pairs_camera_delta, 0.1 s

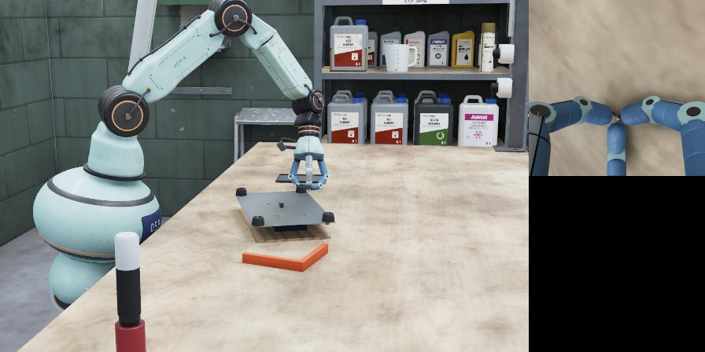R 125 38 2093, -1 98 -20, 5 20 98, 10, tips 0 -13 133, 12 7 132, -11 6 133. Base. Camera 1244, -1 -98 -21

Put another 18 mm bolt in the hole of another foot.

position x=+0 y=+3 z=+0 grip=+1 thumb thumb_x=+0 thumb_y=+0 thumb_z=+0 index index_x=+1 index_y=+0 index_z=+1 middle middle_x=-1 middle_y=+2 middle_z=+0 | base forward=+0 left=+0 turn_left=+0.0
